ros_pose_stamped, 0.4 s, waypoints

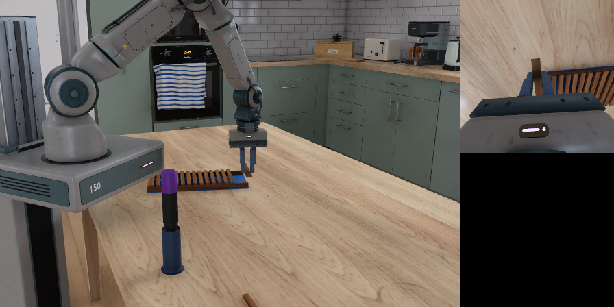R 325 428 71, 1 0 -100, -84 -54 0, 17. Base. Camera 910 -866 513, -43 86 -27, 90 45 0
pose: {position: {x: 0.3247, y: 0.4280, z: 0.0714}, orientation: {x: 0.877, y: -0.481, z: 0.004, w: 0.000}}
gripper: {position: 0.0165}
base: {forward: 0.0000, left: 0.0000, turn_left: 0.000}

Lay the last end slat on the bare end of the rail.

pose: {position: {x: 0.2926, y: 0.4746, z: 0.0514}, orientation: {x: 0.880, y: -0.476, z: 0.003, w: -0.003}}
gripper: {position: 0.0135}
base: {forward: -0.0001, left: 0.0000, turn_left: 0.001}
